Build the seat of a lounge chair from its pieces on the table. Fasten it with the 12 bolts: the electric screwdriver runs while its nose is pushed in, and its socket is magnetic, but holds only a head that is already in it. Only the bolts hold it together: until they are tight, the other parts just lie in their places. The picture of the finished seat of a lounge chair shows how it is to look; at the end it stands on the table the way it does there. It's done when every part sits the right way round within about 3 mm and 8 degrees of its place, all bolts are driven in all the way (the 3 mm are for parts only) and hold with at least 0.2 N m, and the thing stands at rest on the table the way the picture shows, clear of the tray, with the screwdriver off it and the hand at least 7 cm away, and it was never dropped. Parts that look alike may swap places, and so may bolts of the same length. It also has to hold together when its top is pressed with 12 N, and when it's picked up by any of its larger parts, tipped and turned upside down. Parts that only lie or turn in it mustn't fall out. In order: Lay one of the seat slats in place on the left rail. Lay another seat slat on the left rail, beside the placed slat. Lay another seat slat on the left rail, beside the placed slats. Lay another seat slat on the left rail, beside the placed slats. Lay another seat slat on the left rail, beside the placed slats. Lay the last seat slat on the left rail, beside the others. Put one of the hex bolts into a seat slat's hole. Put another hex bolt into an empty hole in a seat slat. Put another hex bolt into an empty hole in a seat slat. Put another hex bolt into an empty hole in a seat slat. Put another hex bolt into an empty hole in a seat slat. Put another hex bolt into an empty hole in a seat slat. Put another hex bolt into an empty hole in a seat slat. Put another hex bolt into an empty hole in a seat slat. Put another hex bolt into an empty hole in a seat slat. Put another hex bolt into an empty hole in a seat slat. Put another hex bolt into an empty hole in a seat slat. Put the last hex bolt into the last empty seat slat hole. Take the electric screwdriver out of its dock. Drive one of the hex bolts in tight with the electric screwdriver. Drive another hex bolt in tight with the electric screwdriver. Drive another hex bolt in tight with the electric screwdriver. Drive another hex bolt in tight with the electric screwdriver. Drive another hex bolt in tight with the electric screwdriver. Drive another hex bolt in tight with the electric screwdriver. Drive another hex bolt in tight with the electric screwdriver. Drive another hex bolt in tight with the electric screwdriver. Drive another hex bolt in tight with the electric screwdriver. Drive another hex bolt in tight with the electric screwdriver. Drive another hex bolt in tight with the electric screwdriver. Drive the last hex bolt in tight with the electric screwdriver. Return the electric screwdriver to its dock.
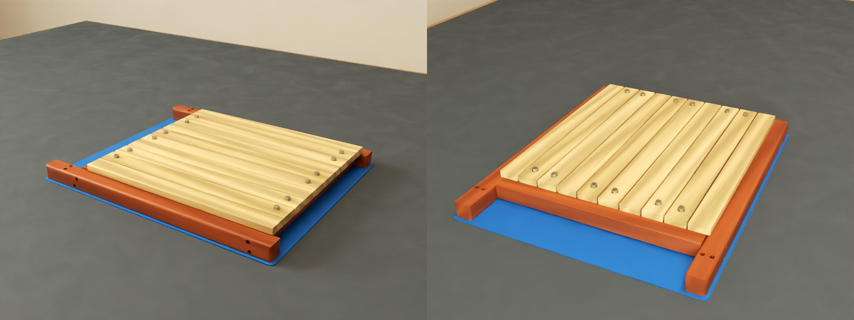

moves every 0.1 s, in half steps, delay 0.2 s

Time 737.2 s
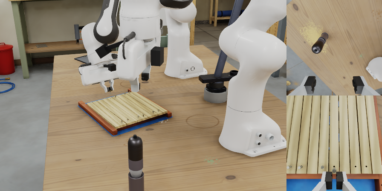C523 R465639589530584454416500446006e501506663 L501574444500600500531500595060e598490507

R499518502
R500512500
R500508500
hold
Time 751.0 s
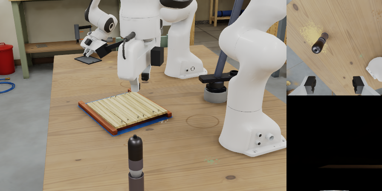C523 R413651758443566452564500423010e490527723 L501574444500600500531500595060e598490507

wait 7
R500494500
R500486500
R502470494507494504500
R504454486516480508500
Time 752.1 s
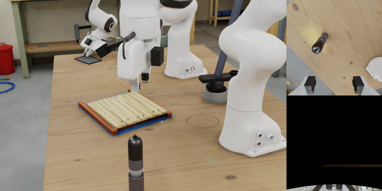C523 R413650758443566452564500423006e490526724 L501574444500600500531500595060e598490507

R508442462527464513500
R514442435535452516500
R518452409540444519500
R524466401540440519500
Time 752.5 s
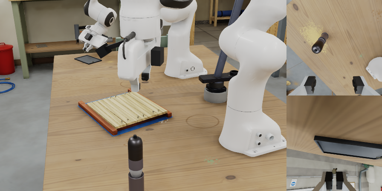C523 R414641753446569452576515437006e493519720 L501574444500600500531500595060e598490507

R527482393537438520500
R525490388535438520500
R525496388535436520500
R525496392533436519500
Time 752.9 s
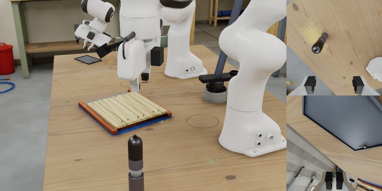C523 R419634733455575451589541481006e500508709 L501574444500600500531500595060e598490507

R525498392530434520500
R525496392527434520500
R526498390525434521500
R526496390523434520500
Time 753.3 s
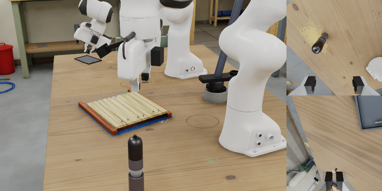C523 R424633710466580451578553533006e504502700 L501574444500600500531500595060e598490507

R526498390522432521500
R527496393519432522500
R528500392517432521500
R527500389515432521500
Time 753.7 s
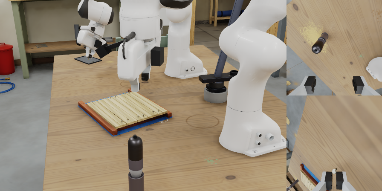C523 R430633688477584451543554572006e508499692 L501574444500600500531500595060e598490507

R528502387513432520500
R526498390510432521500
R527498393509432520500
R526500395506432520500
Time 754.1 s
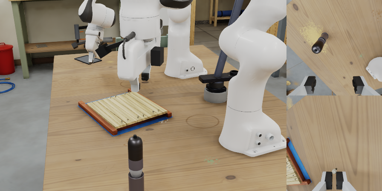C523 R436633665488587452493548587006e510497685 L501574444500600500531500595060e598490507

R525502392503430521500
R526504390500430522500
R528502392499430521500
R527498393496430521500
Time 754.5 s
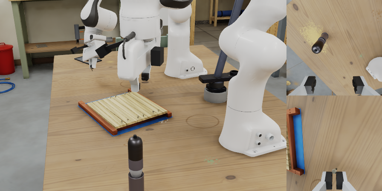C523 R441633642499588452444540573006e510497679 L501574444500600500531500595060e598490507

R527496396496432521500
R528496394493432522500
R527496393491430521500
R524498394487430520500
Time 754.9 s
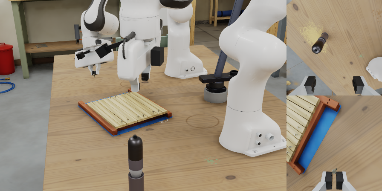C523 R447632620510587453410529534006e508499674 L501574444500600500531500595060e598490507

R524500394484432521500
R526504395484434521500
R526516402482436520500
R522528412482442517500
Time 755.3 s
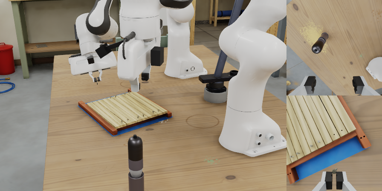C523 R452632598522586453403515482006e504503669 L501574444500600500531500595060e598490507

R513532439485458512500
R505526470493478507500
R499518494495494504500
hold
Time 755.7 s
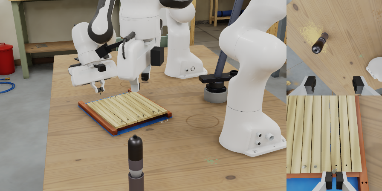C523 R457637582530584454416501447006e495510664 L501574444500600500531501595060e598490507

R498502503500502500500
hold
R500500500
hold
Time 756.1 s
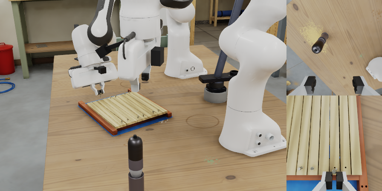C523 R456639582530583453416500446006e493512664 L501574444500600500531500595060e598490507

hold
R500500500500498500500
hold
hold
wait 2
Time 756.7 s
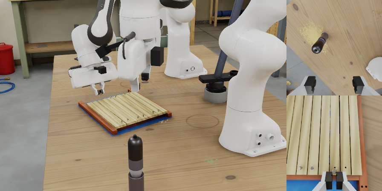C523 R456639582530583454416500445006e493512664 L501574444500600500531500595060e598490507

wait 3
R499502502501500498500
R499504502502500497500
R501510503502500497500
R501516503502500497500
R501520503502500497500
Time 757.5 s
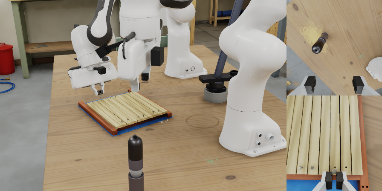C523 R456640582531583455416502445006e493512664 L501574444500600500531500595060e598490507

R500516500502500497500
R501510498502500497500
R500506500503500495500
R500504500
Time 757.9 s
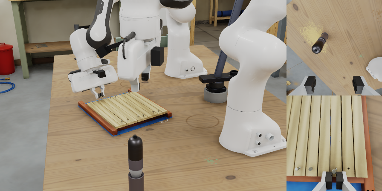C523 R456643582534583456416505445006e491515663 L501574444500600500531500595060e598490507

R500504500
R500504500
R500504500
R500504500
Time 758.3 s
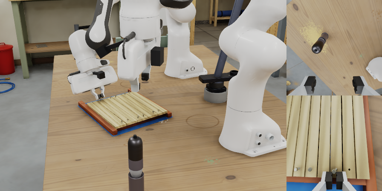C523 R456644582535583457417507445006e490516662 L501574444500600500531500595060e598490507

hold
hold
hold
hold
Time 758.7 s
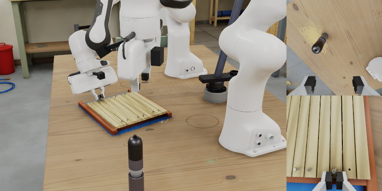C523 R456645582535583457417507445006e490516662 L501574444500600500531500595060e598490507

R500500500500500500515e480510530
R500500500500500500506
hold
L500500500
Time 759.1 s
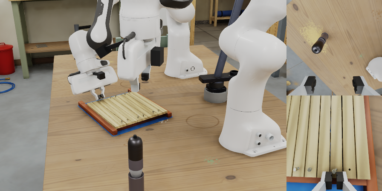C523 R456645583535583457417507445014e489516664 L501574444500600500531500595060e598490507

hold
hold
hold
hold
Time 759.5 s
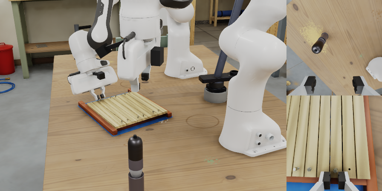C523 R456645583535583457417507445012e487517666 L501574444500600500531500595060e598490507

hold
hold
hold
hold
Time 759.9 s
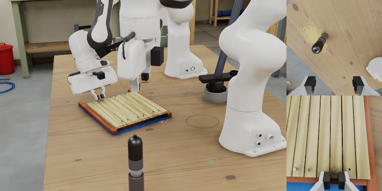C523 R456645583535583457417507445012e487517666 L501574444500600500531500595060e598490507

hold
hold
hold
hold
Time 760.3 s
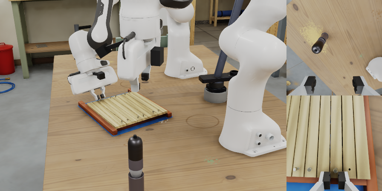C523 R456645583535583457417507445012e487517666 L501574444500600500531500595060e598490507

hold
hold
hold
hold
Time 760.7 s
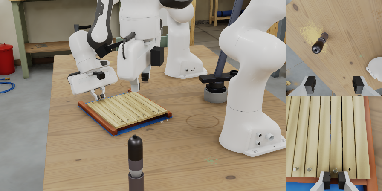C523 R456645583535583457417507445012e487517666 L501574444500600500531500595060e598490507

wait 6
R500496500
R500490500
R500478507501508498500
R499468521509522494500
R492464545515542488500
R484472576520562484500
